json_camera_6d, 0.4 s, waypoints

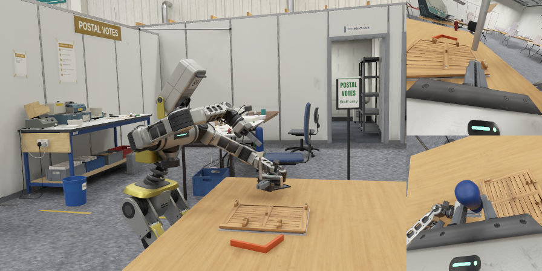R 243 31 1838, 72 68 -17, -33 11 -94, 33. L 249 223 1871, -56 16 -81, -82 -3 56, 2. Base. Camera 529, -4 -99 -12
{"right": {"position": [0.243, 0.031, 1.838], "rotation": [0.616, -0.727, -0.303, -0.327, 0.115, -0.938], "gripper": 0.033}, "left": {"position": [0.249, 0.223, 1.871], "rotation": [-0.061, -0.987, -0.149, -0.825, -0.034, 0.565], "gripper": 0.002}, "base": [0.000, 0.000, 0.000]}

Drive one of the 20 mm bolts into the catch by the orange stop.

{"right": {"position": [0.238, 0.035, 1.841], "rotation": [0.619, -0.722, -0.310, -0.331, 0.118, -0.936], "gripper": 0.024}, "left": {"position": [0.249, 0.223, 1.871], "rotation": [-0.061, -0.987, -0.149, -0.825, -0.034, 0.564], "gripper": 0.005}, "base": [0.000, 0.000, 0.000]}
